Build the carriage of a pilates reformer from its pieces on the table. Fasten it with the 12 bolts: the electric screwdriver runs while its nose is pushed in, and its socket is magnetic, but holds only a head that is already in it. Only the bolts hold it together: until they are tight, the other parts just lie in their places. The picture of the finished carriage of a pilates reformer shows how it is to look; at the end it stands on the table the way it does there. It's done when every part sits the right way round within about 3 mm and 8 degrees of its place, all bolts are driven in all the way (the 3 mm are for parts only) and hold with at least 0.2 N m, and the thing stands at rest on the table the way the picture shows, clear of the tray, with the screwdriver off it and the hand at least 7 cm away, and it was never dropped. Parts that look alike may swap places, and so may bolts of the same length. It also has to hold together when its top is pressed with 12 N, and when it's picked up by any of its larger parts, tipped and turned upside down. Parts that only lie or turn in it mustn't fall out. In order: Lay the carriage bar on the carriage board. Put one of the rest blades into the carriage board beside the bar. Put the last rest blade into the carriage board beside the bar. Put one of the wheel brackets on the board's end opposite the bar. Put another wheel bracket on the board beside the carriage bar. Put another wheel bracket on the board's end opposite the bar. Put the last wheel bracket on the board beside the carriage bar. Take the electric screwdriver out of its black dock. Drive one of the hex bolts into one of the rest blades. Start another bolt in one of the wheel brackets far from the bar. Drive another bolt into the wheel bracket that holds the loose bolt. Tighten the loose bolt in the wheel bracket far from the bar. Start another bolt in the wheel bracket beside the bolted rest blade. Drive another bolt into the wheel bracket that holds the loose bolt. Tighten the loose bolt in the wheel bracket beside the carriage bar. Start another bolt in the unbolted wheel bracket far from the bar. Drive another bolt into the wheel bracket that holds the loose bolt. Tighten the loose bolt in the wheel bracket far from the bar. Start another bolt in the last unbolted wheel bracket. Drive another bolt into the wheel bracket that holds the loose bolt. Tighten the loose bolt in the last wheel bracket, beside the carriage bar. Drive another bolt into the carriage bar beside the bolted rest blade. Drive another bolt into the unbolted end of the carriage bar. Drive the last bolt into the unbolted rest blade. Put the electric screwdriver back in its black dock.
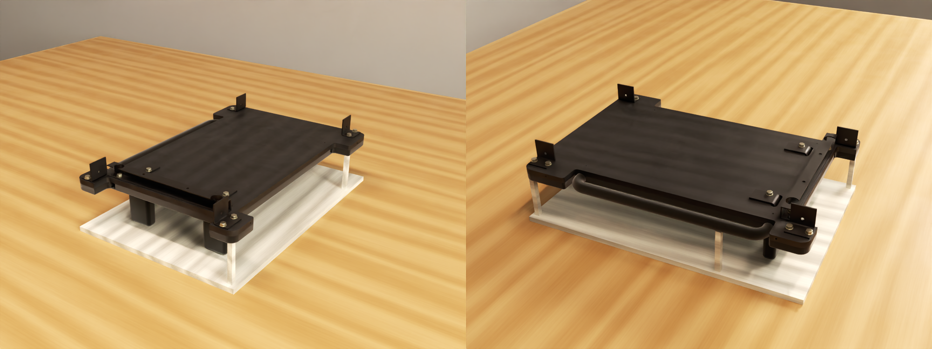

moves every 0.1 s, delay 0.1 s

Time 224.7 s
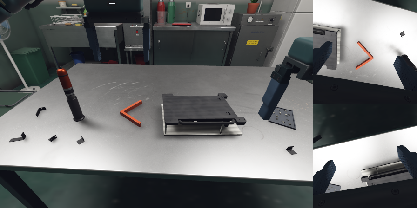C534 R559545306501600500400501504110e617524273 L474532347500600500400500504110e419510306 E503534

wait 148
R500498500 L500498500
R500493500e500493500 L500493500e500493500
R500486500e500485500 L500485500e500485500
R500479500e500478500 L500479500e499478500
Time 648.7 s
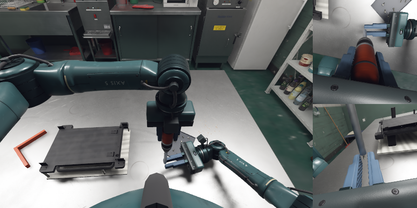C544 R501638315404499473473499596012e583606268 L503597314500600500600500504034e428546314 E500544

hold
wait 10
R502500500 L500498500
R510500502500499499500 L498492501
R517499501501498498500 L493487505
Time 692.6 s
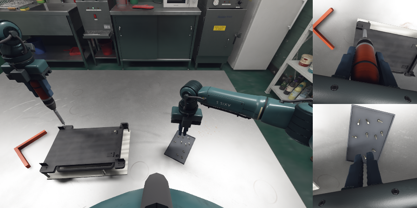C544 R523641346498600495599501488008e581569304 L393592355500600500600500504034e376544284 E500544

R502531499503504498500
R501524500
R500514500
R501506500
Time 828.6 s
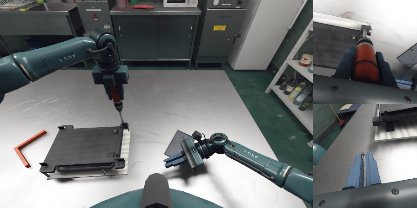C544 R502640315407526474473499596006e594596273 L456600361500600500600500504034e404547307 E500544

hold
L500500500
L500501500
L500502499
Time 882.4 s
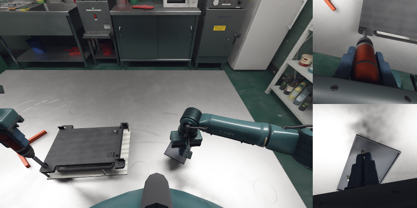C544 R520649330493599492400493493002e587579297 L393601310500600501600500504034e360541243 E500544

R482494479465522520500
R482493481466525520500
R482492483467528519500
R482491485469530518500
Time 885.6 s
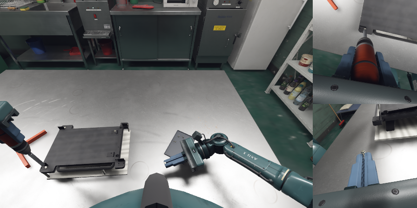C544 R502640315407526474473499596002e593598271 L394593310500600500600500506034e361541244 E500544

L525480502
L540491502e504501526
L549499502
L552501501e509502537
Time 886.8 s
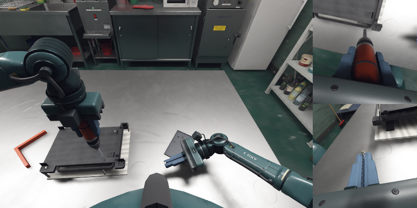C544 R502640315407526474473499596002e593598271 L452589312500600500600500504034e379544288 E500544

L552500502e544498536
L553500501
L552500501
R500499500 L551500501
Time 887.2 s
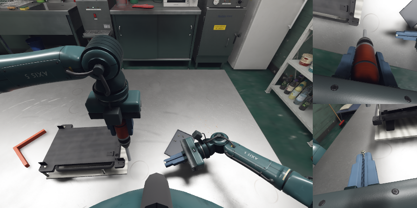C544 R502639315407526474473499596002e593598271 L477588313500600500600500504034e403543307 E500544

L549501501
L548500501
L541500501
L531500500
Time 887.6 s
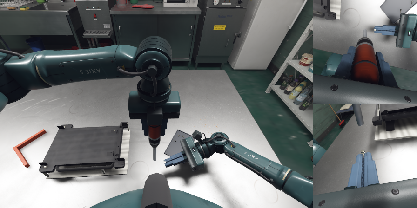C544 R502639315407526474473499596002e593598271 L497589313500600500600500504034e423542314 E500544

L519499500
hold
L501499501
hold
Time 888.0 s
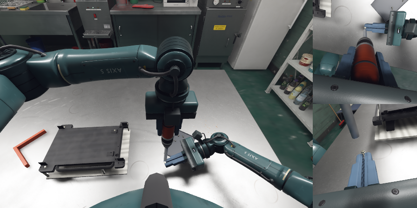C544 R502639315407526474473499596002e593598271 L503589313500600501600500504034e428542314 E500544

hold
hold
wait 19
L500502500
L500507500
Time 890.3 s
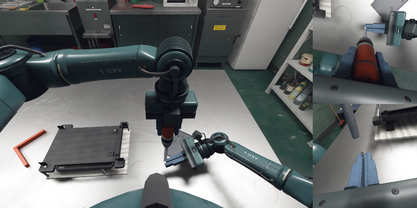C544 R502639315407526474473499596002e593598271 L503589313500600501600500504034e428543314 E500544

L500511501
L500511502
L500509502
L500506500
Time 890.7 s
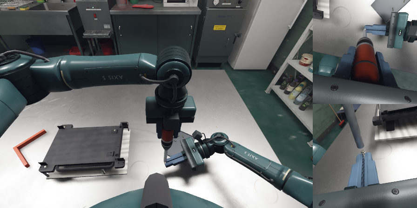C544 R502639315407526474473499596002e593598271 L503594314500600500600500504034e428545314 E500544

L500504499
L500503500
L500502500
R500499500
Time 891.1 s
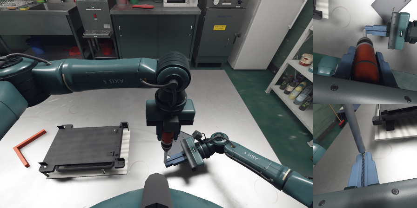C544 R502639315407526474473499596002e593598271 L502596314500600501600500504034e428546314 E500544

hold
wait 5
R500499500500500501500 L500499500
hold
L500499500
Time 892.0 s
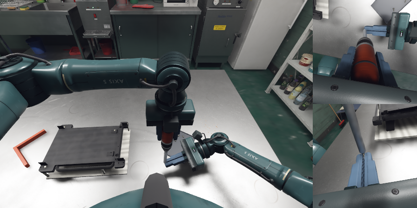C544 R502639315407525474473499596002e593598271 L503596314500600501600500504034e428546314 E500544

hold
L501499499
hold
hold
L500499500
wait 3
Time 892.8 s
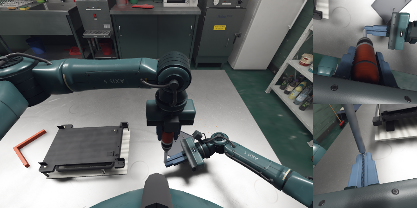C544 R502639315407525474473499596002e593598271 L503596314500600501600500504034e428546314 E500544

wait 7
L500500500
hold
hold
L500500500
hold
hold
hold
hold
hold
hold
L500500499
hold
L501500499
hold
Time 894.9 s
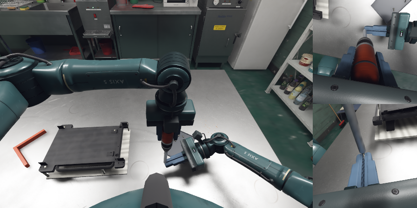C544 R502639315407526474473499596002e593598271 L503596314500600501600500504034e428546314 E500544

hold
hold
L500500499499500499500
L500500500
hold
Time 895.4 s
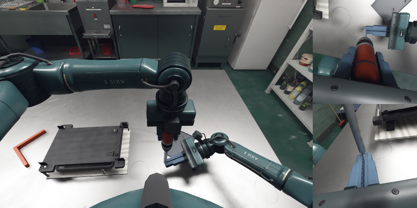C544 R502639315407526474473499596002e593598271 L503596314500600501600500504034e428546314 E500544

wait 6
L500501499
L500502499
L500504499
L500505499
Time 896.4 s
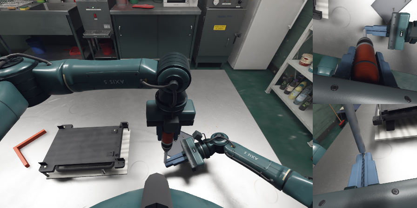C544 R502639315407526474473499596002e593598271 L503596314500600501600500504034e428546314 E500544

L500505499
R499497500499500503500 L500504499
R499497500499500506500 L500504499
R498497500498500509500
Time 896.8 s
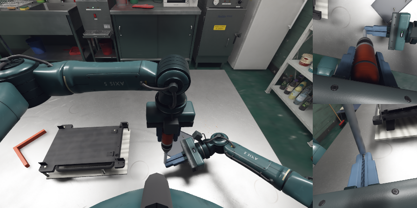C544 R502639315406524474473500596002e592599271 L503597314500600501600500504034e428547314 E500544

R498497500497500511500
R498496500497501512500
R499496500497501512500
R499497500497500510500
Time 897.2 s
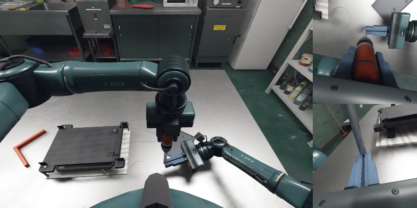C544 R501638315404510474473499596002e589602270 L503597314500600501600500504034e428547314 E500544

R499497500498500508500
R499497500
hold
hold
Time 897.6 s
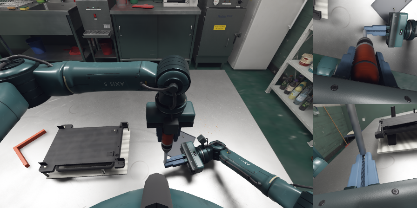C544 R501638315404500474474499596002e585604270 L503597314500600501600500504034e428547314 E500544

L500502499
L500499500
L500498500
L500498500
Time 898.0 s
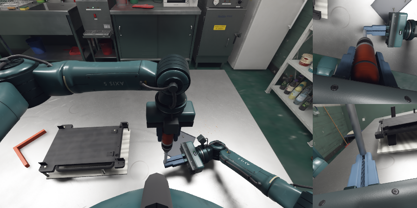C544 R501638315404500474474499596003e585604270 L503597314501600501600499504034e428546314 E500544

L501499500
hold
L500500500
hold
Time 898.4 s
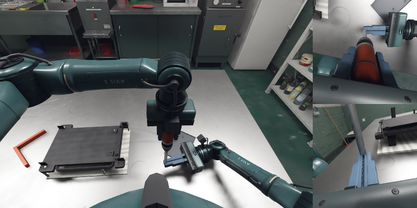C544 R501638315404499474474499596002e585604270 L503596314500600501600500504034e428546314 E500544

hold
hold
hold
hold
R500500500500500500510
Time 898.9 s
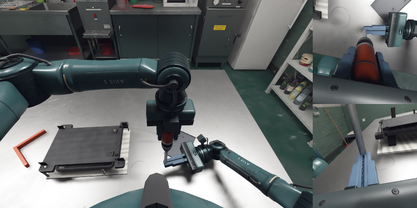C544 R501638315404499474474499596002e585604270 L503596314500600500600500504034e428546314 E500544

hold
hold
hold
hold
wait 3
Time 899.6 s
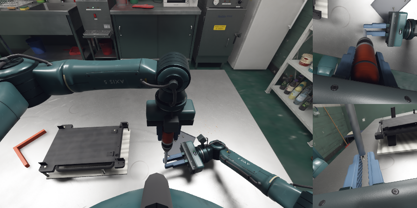C544 R501638315404499474474499596012e585604270 L503596314501600500600499504034e428546314 E500544

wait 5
R503500501 L500497500
R511500503500499499500 L498490499
R517498506502497497500 L491484499
R517493511509492492500 L475483499
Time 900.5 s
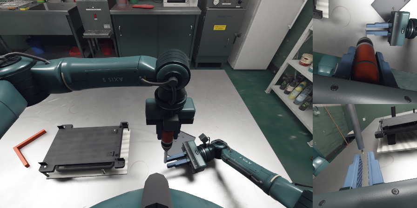C544 R505637316404501472472499596012e587602271 L501593314501600500600499504034e426545314 E500544

R514489516515487486500 L460483498
R511486521519483481500 L452483498
R509487523520482478503 L450483498500500501500
R510491527521482477500 L448485498
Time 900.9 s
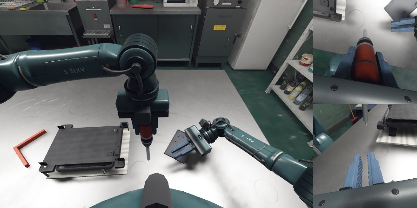C544 R510632324417534456449485584015e589592284 L482586313501600500600499504034e408542309 E500544

R511496530522483477497 L447487498
R511501533522485476500 L449490498
R512504535523487475497 L450491499
R512506536523490474500 L450494499
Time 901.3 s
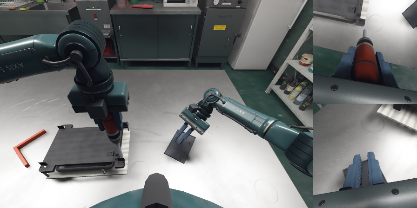C544 R515633338448574458425483564008e583579298 L460582312500600500600500504034e388541297 E500544

R513511537524493473500 L448496499
R514519538528494469500 L446497498
R513524536528495469500 L446498498
R510526528522496477500 L446498499
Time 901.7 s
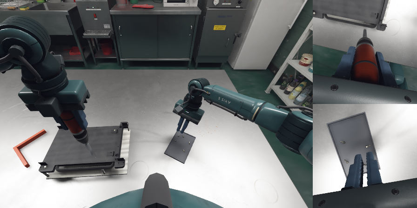C544 R521640355489599490414496552008e577572305 L437581311500600500600500504034e372541278 E500544

R506526517514498486500 L447499501
R503525506507499493500 L448501501
R500520501 L448504499
R499510499 L449507497
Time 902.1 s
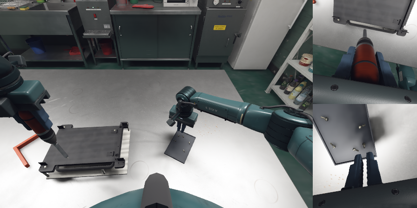C544 R523650359502600503413501549008e572574306 L414582311500600500600500504034e363541259 E500544

L450510496
L453512497
R500501500 L460514498
L474515499
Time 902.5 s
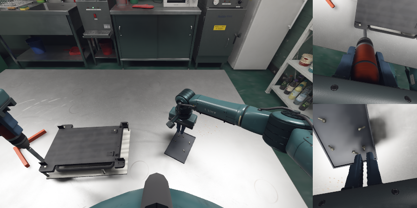C544 R523651359502600503413501549008e572574306 L394587310500600500600500504034e361541244 E500544

R500500500 L489513500
L497506500
hold
hold
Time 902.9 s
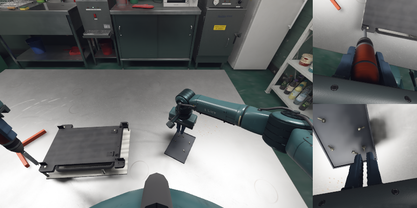C544 R523651359502600503413501549008e572574306 L391591309500600500600500504034e361540242 E500544

L501499500
hold
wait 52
R500502500 L499500500
R500506500500501500500 L495503502
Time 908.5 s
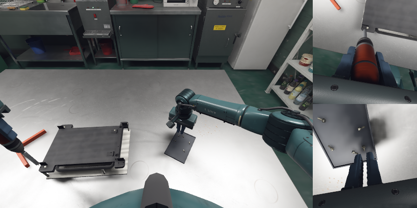C544 R523651359502600503413500549008e572574306 L391591309500600500600500504034e361540242 E500544

R499510500500502500500 L492507502
R499509500500502500500 L495510501
R499506500 L498510501
R500505501 L500509500
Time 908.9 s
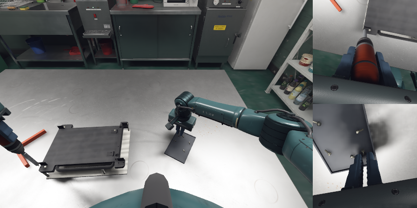C544 R522655359502600503414501551008e570576305 L389595310500600500600500504034e361541242 E500544

R500505500 L500507500
R500505500 L500505500
R500504500 L500502500
hold
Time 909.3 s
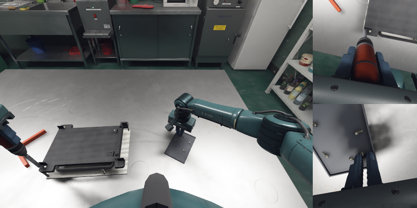C544 R522656360502600503414500551008e569577305 L389598310500600500600500504034e361541242 E500544

L500500500
hold
L500499500
hold
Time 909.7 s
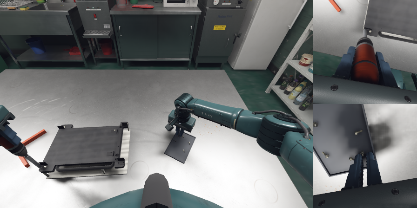C544 R522656360502600503414500551008e569577305 L389598310500600500600500504034e361541242 E500544

hold
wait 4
L501500500
L501501500
L500501500
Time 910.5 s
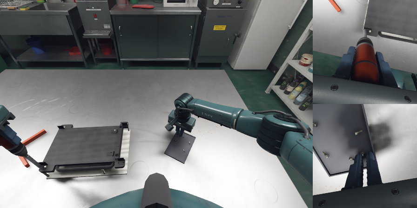C544 R522656360502600503414500551008e569577305 L389598310500600500600500504034e361541242 E500544

hold
hold
hold
hold
